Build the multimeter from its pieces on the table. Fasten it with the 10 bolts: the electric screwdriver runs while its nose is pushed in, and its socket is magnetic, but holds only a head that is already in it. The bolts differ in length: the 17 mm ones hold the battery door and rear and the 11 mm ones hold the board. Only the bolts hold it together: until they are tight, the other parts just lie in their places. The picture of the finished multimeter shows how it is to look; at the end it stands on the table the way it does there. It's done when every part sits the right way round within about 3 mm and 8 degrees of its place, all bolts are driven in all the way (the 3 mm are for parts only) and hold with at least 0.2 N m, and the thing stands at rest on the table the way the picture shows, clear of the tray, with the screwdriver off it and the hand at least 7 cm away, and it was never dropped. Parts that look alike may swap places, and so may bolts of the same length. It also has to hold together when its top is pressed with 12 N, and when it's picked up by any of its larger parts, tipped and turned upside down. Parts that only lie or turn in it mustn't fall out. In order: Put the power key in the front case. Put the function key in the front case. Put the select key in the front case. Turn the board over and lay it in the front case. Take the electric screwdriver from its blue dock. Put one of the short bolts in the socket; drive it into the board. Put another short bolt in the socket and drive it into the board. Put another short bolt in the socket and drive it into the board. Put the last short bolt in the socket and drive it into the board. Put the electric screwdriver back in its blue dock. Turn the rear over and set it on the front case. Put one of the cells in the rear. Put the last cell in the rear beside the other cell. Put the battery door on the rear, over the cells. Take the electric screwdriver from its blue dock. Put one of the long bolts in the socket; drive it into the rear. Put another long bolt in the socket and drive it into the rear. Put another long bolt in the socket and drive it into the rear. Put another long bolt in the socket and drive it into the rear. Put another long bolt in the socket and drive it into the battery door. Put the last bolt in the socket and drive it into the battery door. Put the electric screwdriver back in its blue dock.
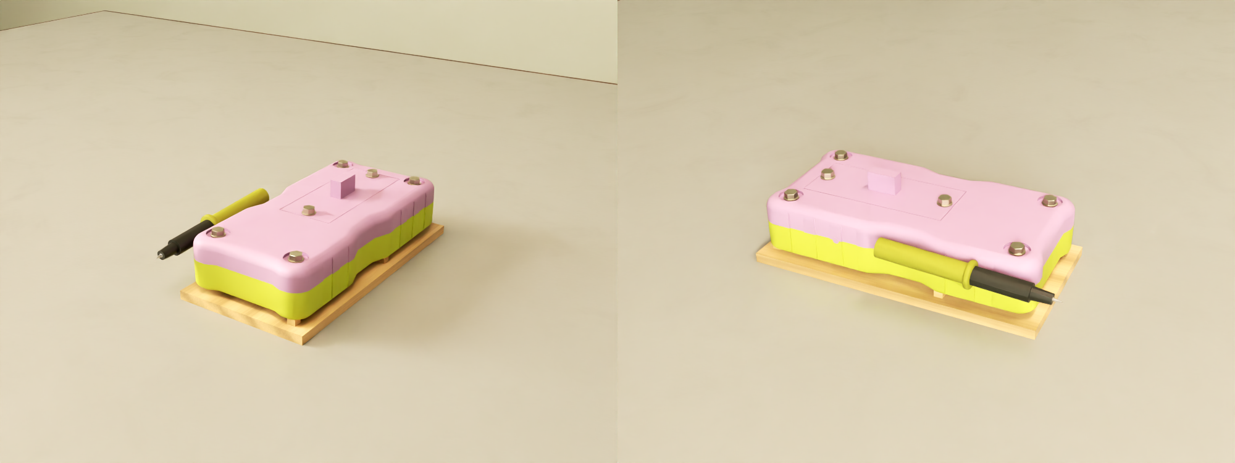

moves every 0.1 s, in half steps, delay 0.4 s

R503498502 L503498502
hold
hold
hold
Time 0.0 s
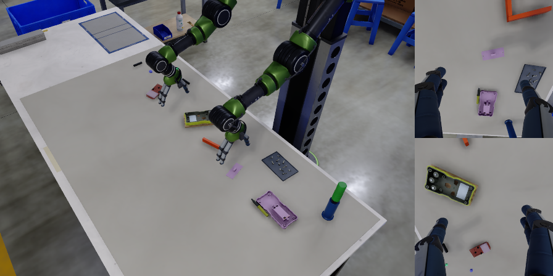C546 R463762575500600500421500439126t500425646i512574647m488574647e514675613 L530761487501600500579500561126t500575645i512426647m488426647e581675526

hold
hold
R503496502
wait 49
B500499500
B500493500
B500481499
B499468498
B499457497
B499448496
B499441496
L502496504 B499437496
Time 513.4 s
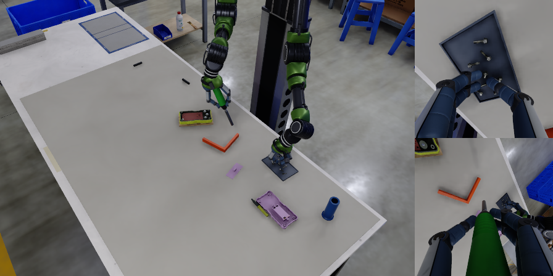C546 R519747544540590482591460505021t500480645i512518646m488520647e525690641 L586802508508599512401509493008t500513646i512488647m488488646e599703578

L500502503
L500498503
hold
hold
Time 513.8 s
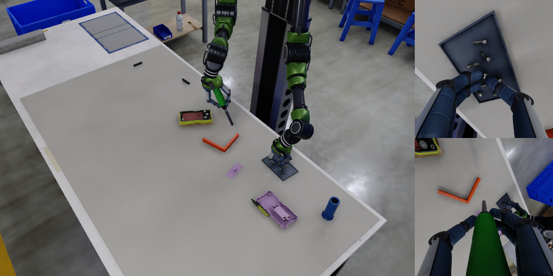C546 R519746544540590482591460505021t500480645i512518646m488520647e525690641 L586802508508599512401509493008t500513646i512488647m488488646e599702577

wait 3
Ri500495498
hold
hold
L501498506
hold
Lt500499500i500502500m500501500
Lt500495500i500505500m500504500
Li500505500
Lt500495500i500506500m500505500
Lt500496500m500505500
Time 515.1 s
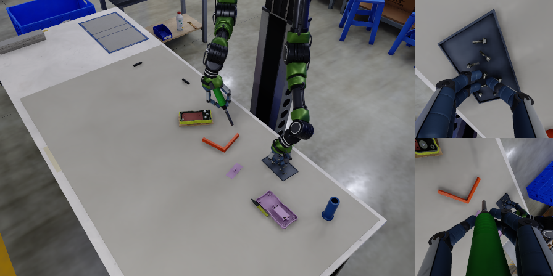C546 R519746544540590482591460505021t500480645i512518646m488520647e525690641 L586802508508599512401509493008t500513645i512488647m488488646e599702578

L499500502t500499500i500502500m500501500
Lt500493497i500505498m500505498
Lt500488494i500510495m500509496
Lt500485492i500513494m500512495
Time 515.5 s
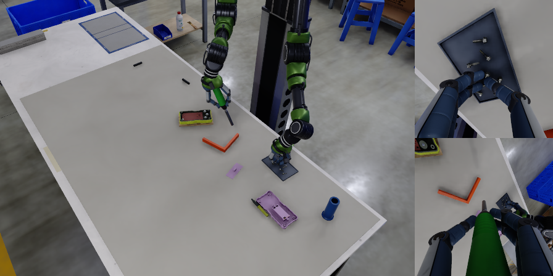C546 R519747544540590482591460505021t500480645i512518646m488520647e525690641 L586802508508599512401509493000t500508645i512494647m488493647e599702578

Lm500510495
L500498503
Li500508496
hold
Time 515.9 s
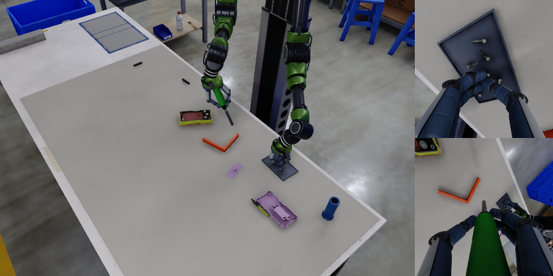C546 R519746544540590482591460505021t500480645i512518646m488520647e525690641 L586803508508599512401509493000t500503644i512497646m488496646e599702577

hold
hold
hold
hold
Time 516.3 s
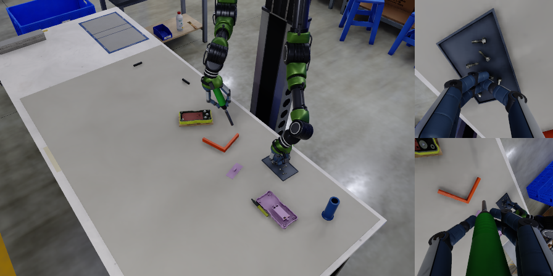C546 R519746544540590482591460505021t500480645i512518646m488520647e525690641 L586803508508599512401509493000t500501643i512500645m488497645e599702577

Rt500511496
Lt500492496i500505497m500507497
Lt500500499i500498500m500500499
Rt500510496 Lt500509502i500490502m500493501
Lt500512502i500488502m500492501
hold
Li500493501
Lt500503501i500497500
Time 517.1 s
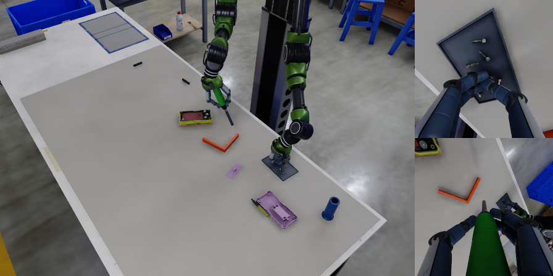C546 R519746544540590482591460505021t500481645i512518646m488520647e525690641 L586803508508599512401509493000t500504643i512497645m488495645e599702577

Lt500503501i500499500
hold
Ri500495499 Lt500503502
hold
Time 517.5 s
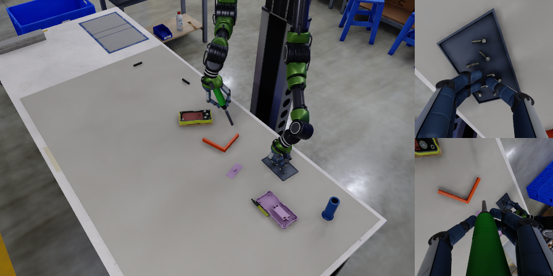C546 R519746544540590482591460505021t500481645i512518646m488520647e525690641 L586803508508599512401509493008t500512645i512487647m488488646e599702577

Lt500503502
L502496504
Ri500495498 L501492506t500504501
L500482510
L496466512t500501500
L498454516t500499499
L500446520t500498499
L501452521
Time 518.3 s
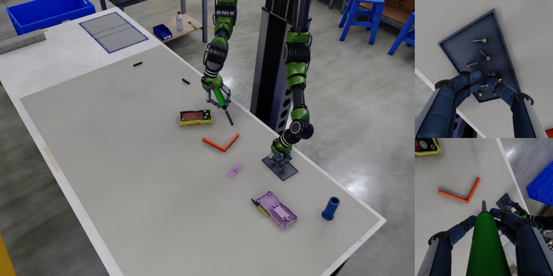C546 R519747544540590482591460505021t500480645i512518646m488519647e525690641 L586802508508599512401509493011t500515646i512487647m488488646e599703579

L501462518
L501478511
hold
L500496503
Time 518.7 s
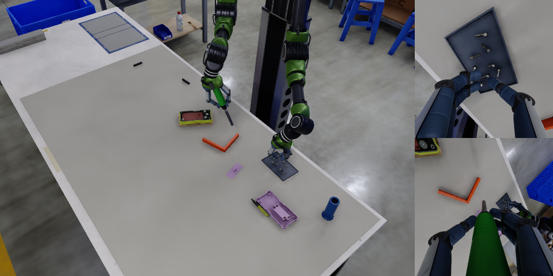C546 R519746544540590482591460505021t500480645i512518646m488519647e525690641 L585794511508599512401509493010t500515646i512487647m488488646e599705586

hold
hold
hold
hold
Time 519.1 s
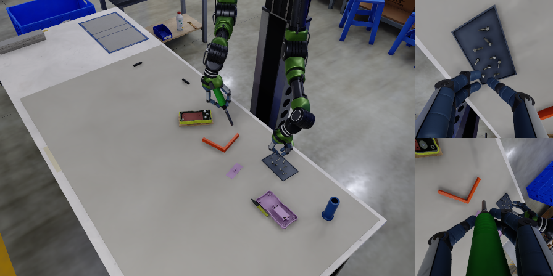C546 R519747544540590482591460505021t500480645i512518646m488519647e525690641 L586791512508599512401509493010t500514645i512487647m488488646e599705588

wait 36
Rt500510497
hold
hold
hold
Rt500511496
hold
hold
hold
hold
hold
hold
hold
hold
hold
Lt500499500i500501500
L500502500499508502500
L498510496496518505500
L499520489491534508500
L496532482487548510500
L498540480486554512500
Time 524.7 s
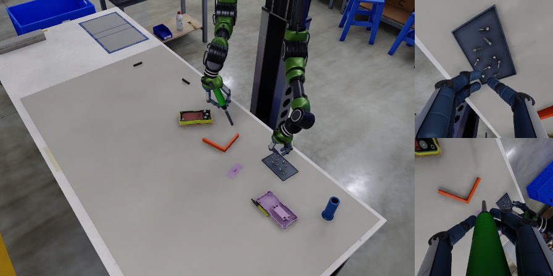C546 R519746544540590482591460505021t500480645i512518646m488519647e525690641 L585791512508599512401509493009t500514645i512487647m488488646e599705588

L496542482489552511500
L499534489491538508500
L498524493493522505500
L498514499
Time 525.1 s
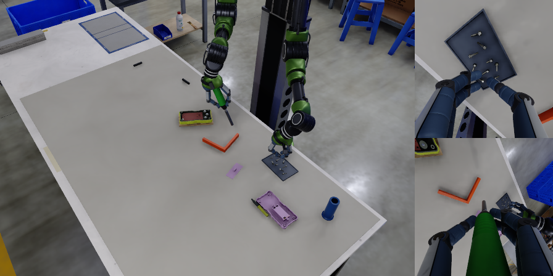C546 R519746544540590482591460505021t500480645i512518646m488519647e525690641 L585795510505600506401504514009t500513645i512488647m488488646e599704582

hold
hold
hold
hold
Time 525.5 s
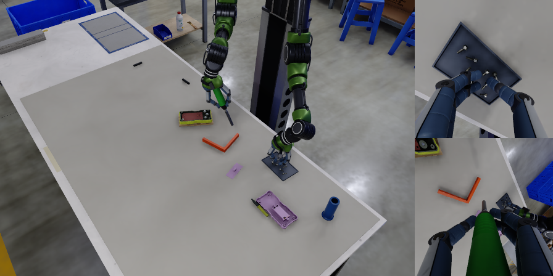C546 R519747544540590482591460505021t500480645i512518646m488519647e525690641 L584802507501600500406501535009t500513645i512488647m488488646e600702575

hold
hold
hold
L500500503
hold
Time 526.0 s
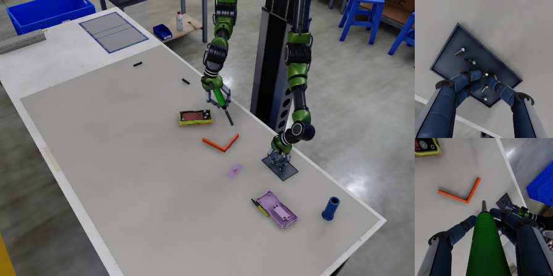C546 R519747544540590482591460505021t500480645i512518646m488519647e525690641 L584802507501600500406501535009t500513645i512488647m488488646e600702575

L500502503
L500502503
hold
L499502504
L501504506
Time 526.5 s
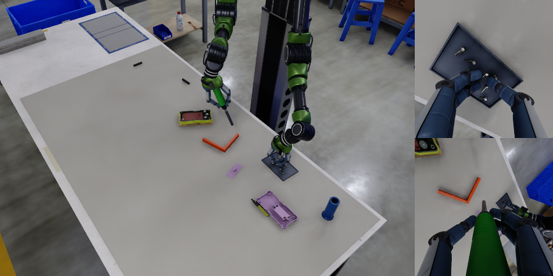C546 R519746544540590482591460505021t500480645i512518646m488519647e525690641 L584802507501600500406501535009t500513645i512488647m488488646e600701575

hold
L500498503
hold
hold
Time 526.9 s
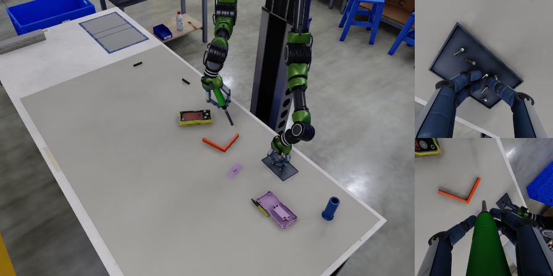C546 R519746544540590482591460505021t500480645i512518646m488519647e525690641 L584803507501600500406501535008t500513645i512488647m488488646e600701574

hold
Lt500501501
hold
hold
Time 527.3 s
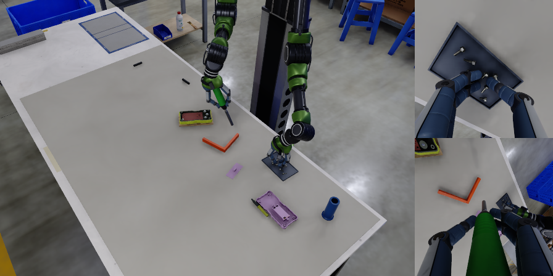C546 R519747544540590482591460505021t500480645i512518646m488519647e525690641 L584803507501600500406501535008t500513645i512488647m488488646e600701575

L501498506t500495500i500505500m500505500
hold
Lt500494500i500505500m500505500
Lt500496500i500505500m500505500
Lt500496498i500503499m500503499
Lt500491496i500508497m500507497
L502500501t500486493i500511495m500511495
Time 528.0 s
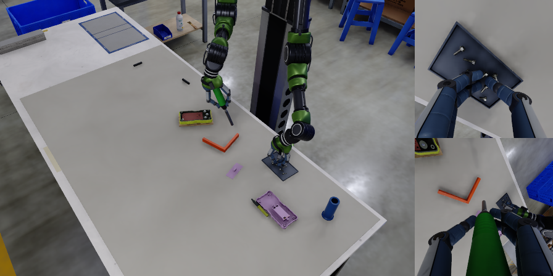C546 R519747544540590482591460505021t500480645i512518646m488519647e525690641 L584803507501600500406501535000t500509646i512492647m488492647e600702575

Lt500486493i500511495m500511495
L500500503i500510495
hold
L500500503
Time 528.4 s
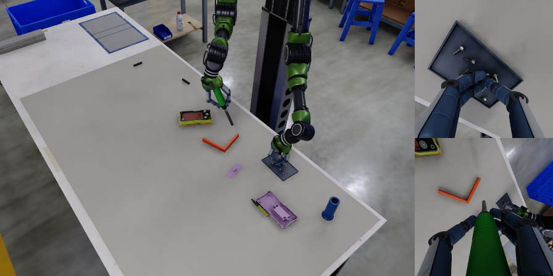C546 R519746544540590482591460505021t500480645i512518646m488519647e525690641 L584803507501600500406501535000t500504644i512496646m488496646e600702575

hold
hold
hold
hold
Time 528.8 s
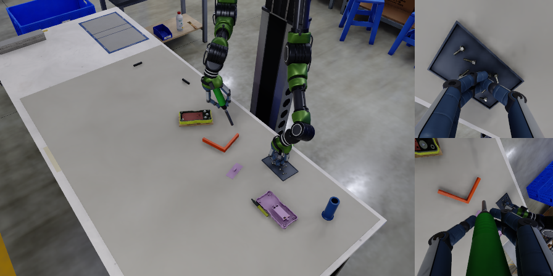C546 R519746544540590482591460505021t500480645i512518646m488519647e525690641 L584803507501600500406501535000t500501643i512498645m488496646e600701575

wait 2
Lt500485491i500512494m500514493
L500496503t500477484i500519489m500520489
L500494503m500521488
L500490503t500477484
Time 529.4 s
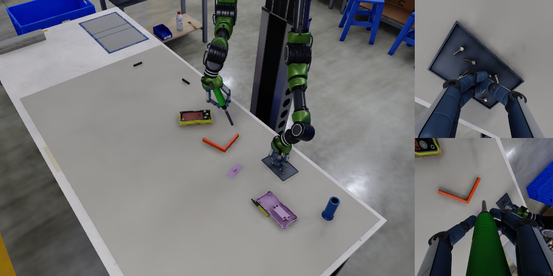C546 R519746544540590482591460505021t500480645i512518646m488519647e525690641 L584803507501600500406501535000t500501643i512498645m488497645e600701575

L500490503
L500488503
L500490503
L500492503
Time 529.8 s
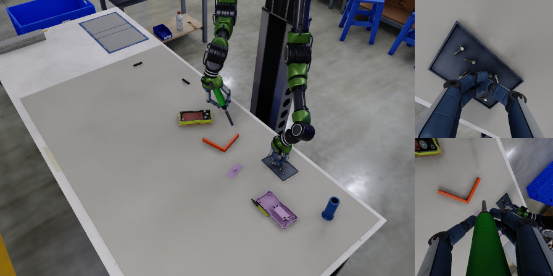C546 R519746544540590482591460505021t500480645i512518646m488519647e525690641 L584803507501600500406501535000t500501643i512499644m488499645e600702575

L499494502
hold
hold
hold
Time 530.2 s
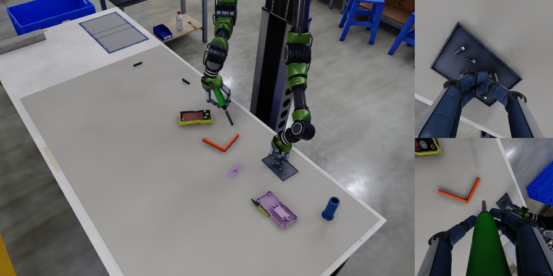C546 R519746544540590482591460505021t500480645i512518646m488519647e525690641 L584801507501600500406501535000t500501643i512499644m488499645e600702576

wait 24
Rt500516493i500491497m500486495 L500494503
Rt500526487i500483493m500479491 L499484504
Rt500530484i500480491m500475489 L494472511498500506500
L481462521492500517500
Ri500480492 L466458537485498529500
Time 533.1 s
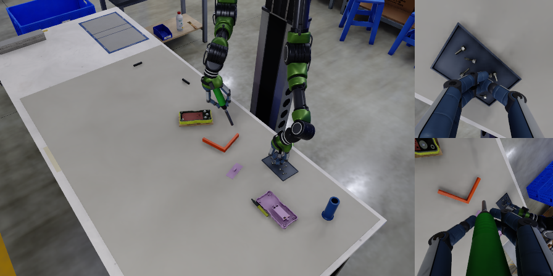C546 R519746544540590482591460505021t500481645i512518646m488519647e525690641 L584801507501600500406501535000t500501643i512499644m488499645e600702576

L444460552477496543500
L429464564471496556500
L417468570468496564500
L414470570467496565500
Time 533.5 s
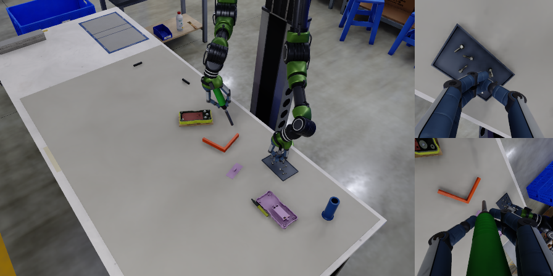C546 R519747544540590482591460505019t500482644i512517645m488519646e525690641 L581796510493600496406495535000t500501643i512500644m488499645e600704584

L413472569467496565500
Rt500529485 L410472569465496567500
L410474569465496567500
L410476572465494567500
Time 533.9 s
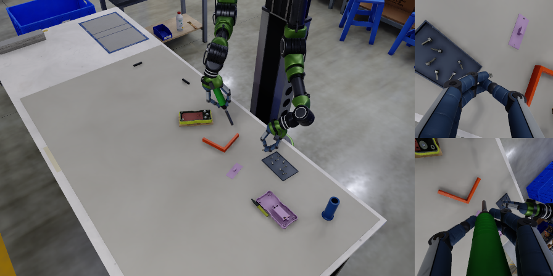C546 R519746544540590482591460505019t500482644i512517646m488519646e525690641 L567790521460589479412469536000t500501643i512500644m488499645e600707603

L414480570466494563500t500486491i500508496m500515492
L425484563471494556500
L445486548477496543500i500507496m500514492
L465488531485498529500t500489493i500505497m500512494
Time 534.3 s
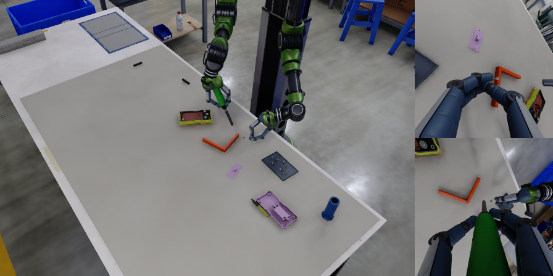C546 R519746544540590482591460505019t500482644i512517646m488519646e525690641 L550785532431562463428445543000t500496640i512507641m488500644e599707613

L484492518490500515500t500489494m500511495
Lm500512494
L499498504t500491495i500503498m500510495
Lt500494497i500501500m500508497
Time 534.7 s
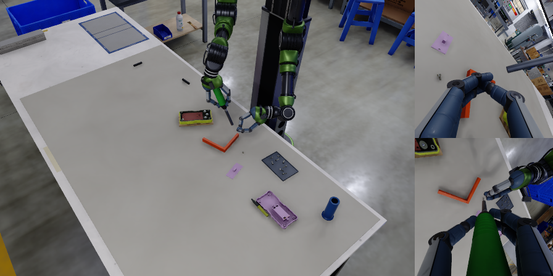C546 R519746544540590482591460505019t500482644i512517646m488519646e525690641 L539782540418534453444434550000t500496640i512507641m488500644e600707612

hold
Lt500496498i500501500m500507497
Lt500501501i500497502m500503499
Lt500502501i500496502m500502499
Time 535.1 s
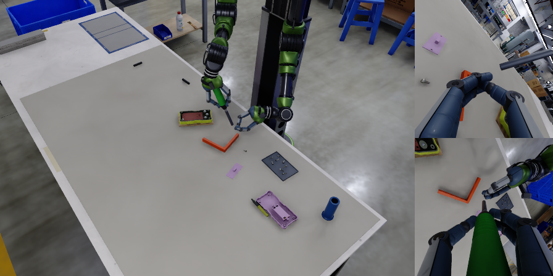C546 R519746544540590482591460505019t500482644i512517646m488519646e525690641 L538781541417531453446433552000t500496641i512505642m488499645e600707611

Lt500504502i500494503m500499500
Lt500505502i500493503m500499500
Lt500503501i500495502m500501499
Lt500501500i500497501m500504499
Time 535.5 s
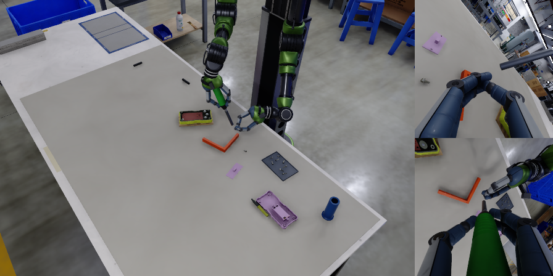C546 R519747544540590482591460505019t500482644i512517646m488519646e525690641 L538781541417531453446433552000t500498642i512505643m488499645e600707610

Lt500497498i500500499m500506497
Lt500494497i500502499m500508496
hold
Lt500493496i500502499m500509496
Lt500497498i500500501m500506497
Lt500498499i500499501m500505498
Lt500497499
Rm500475489 Lt500499500i500498501m500504499
Lt500501501i500496502m500502499
Lt500505502i500493503m500499500
Lt500507503i500492504m500498501
Lt500504502i500494503m500501500
Lt500501500i500497501m500503498
Lt500503501i500495502m500501499
Lt500502501i500496502m500502499
Lt500496498i500501500m500507497
Lt500495498
Lt500498499i500498500m500504498
Lt500503501i500495502m500501499
Lt500503502m500501500
Lt500499499i500498501m500504498
L513498505504500495500t500511504i500486505m500492502
L530498511507502488500t500532507i500464507m500473504
L560496517513502474500t500554505i500447506m500448502
L585494521518504461500t500557503i500443503m500454501
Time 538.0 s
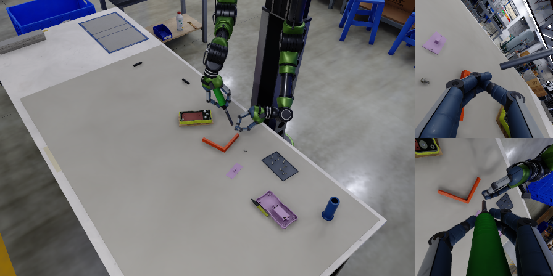C546 R519746544540590482591460505019t500482644i512517646m488519646e525690641 L538781541417531453446433552000t500498642i512504643m488498646e600707610

L604494510525506449500t500535497i500465497m500467497
L610494492530506439500
L609494468532506433500
L605492450534506430500
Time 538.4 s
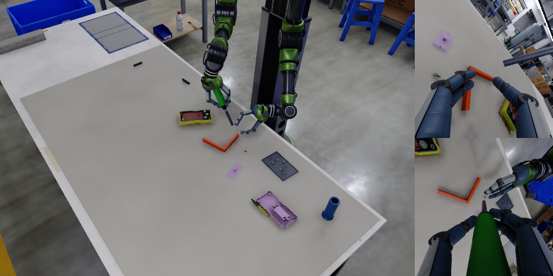C546 R519747544540590482591460505019t500482644i512517646m488519646e525690641 L547781543421544457439438548069t500544648i512459650m488457649e599707620

L598492427533506432500
L589492409532506433500i500499500
L574492396529506437500
L557490392527506443500
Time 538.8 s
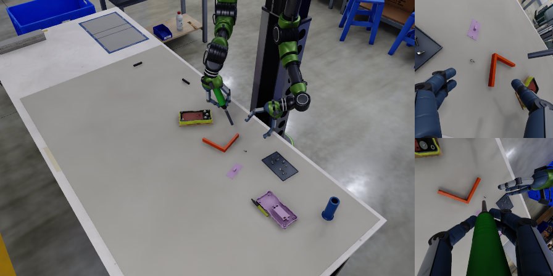C546 R519746544540590482591460505019t500482644i512517646m488519646e525690641 L566781540443577471420456541100t500559645i512443647m488443647e596706623

L542492391525506449500
L531494392522504456500
L520496409516504464500
L511496435511502476500
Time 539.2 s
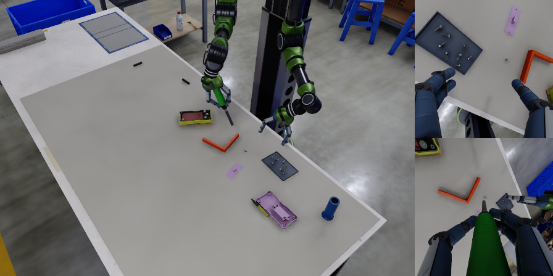C546 R519746544540590482591460505019t500482644i512517646m488519646e525690641 L581781523476596488410482539100t500559645i512442647m488442647e600707605

L504498465505502487500
hold
hold
hold
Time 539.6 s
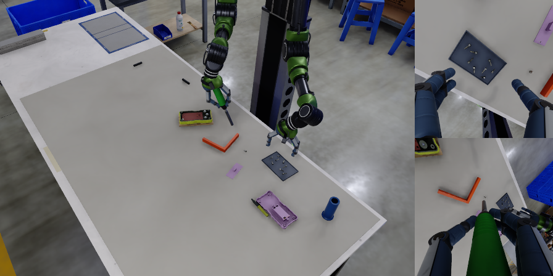C546 R519747544540590482591460505019t500482644i512517646m488519646e525690641 L585781507498600500408499540100t500559645i512442647m488442647e600704584

hold
hold
hold
hold
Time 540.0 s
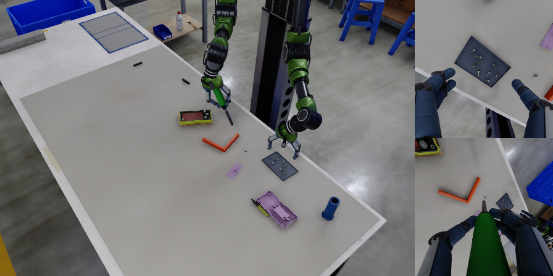C546 R519746544540590482591460505019t500482644i512517646m488519646e525690641 L586781505501600500408501540100t500559645i512442647m488442647e600704581

hold
hold
hold
hold
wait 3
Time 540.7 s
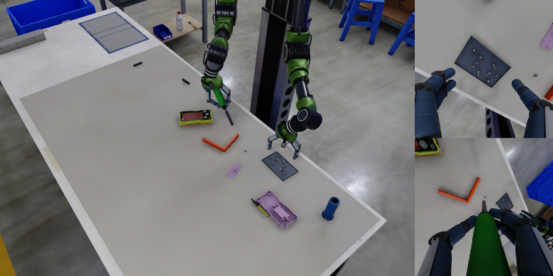C546 R519747544540590482591460505019t500482644i512517646m488519646e525690641 L586781505501600500408501540100t500559645i512442647m488442647e600704581

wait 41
Lt500498500i500502500m500502500
L499502504498494499500t500490500i500510500m500510500
L497506510500486497500t500488500i500512500m500512500
L494518518501470493500t500488500i500512500m500512500
L492526527500454487500t500488500i500512500m500512500
L487534533500440484500t500488500i500512500m500512500
L484536536498434483500t500488500i500512500m500512500
L483536535498430483500t500488500i500512500m500512500
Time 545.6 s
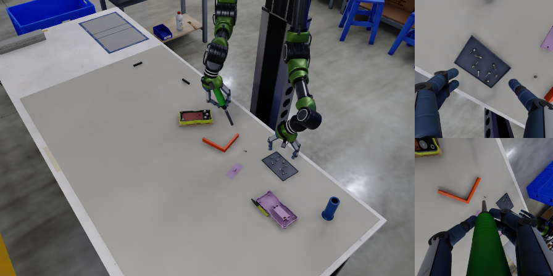C546 R519747544540590482591460505019t500482644i512517646m488519646e525690641 L585782505502600500407502536081t500549645i512452646m488452647e600704583

L483538535498430483500t500488500i500512500m500512500
L484540533500436484500t500488500i500512500m500512500
L487542530498446486500t500488500i500512500m500512500
L491538524497460490500t500495499i500503499m500504499
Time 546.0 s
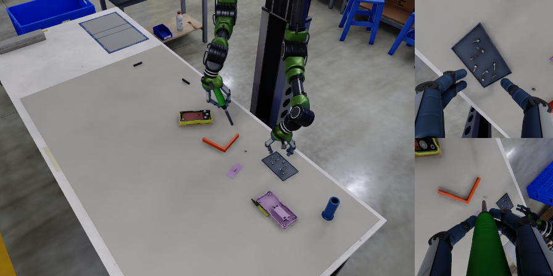C546 R519746544540590482591460505019t500482644i512517646m488519646e525690641 L583788510511599503401511501053t500535646i512466647m488466647e599706592

L493528515498476493500t500485494i500511496m500512496
L498518509t500476489i500519493m500519493
Lt500474487i500522492m500522492
Rt500528486 Lt500484492i500515495m500515495
